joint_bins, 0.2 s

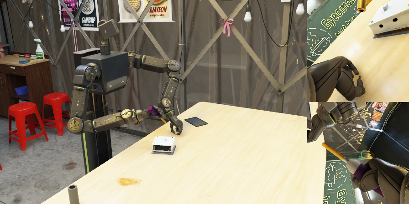R joints 2 31 -29 118 -26 -8 11, 521 -90 187, 94 10 -33, 16 73 67, 0, tips 11 40 100, 17 40 104, 3 37 101, -10 38 102, -23 40 91. L joints 80 30 -125 103 23 -53 102, 496 92 2, 0 0 -100, -99 15 0, 7, tips 14 -25 90, 15 -53 92, 5 -37 62, -9 -34 56, -18 -33 50. Torso joints 720. Base. Camera 1445 -1531 837, -54 78 -31, 83 55 -5

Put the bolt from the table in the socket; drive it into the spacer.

128 128 128 128 128 128 128 1 128 128 128 128 128 127 128 128 128 128 128 128 128 128 128 127 128 128 127 127 129 128 22 128 128 128 128 128 128 128 128 128 128 128 128 128 128 128 128 128 128 128
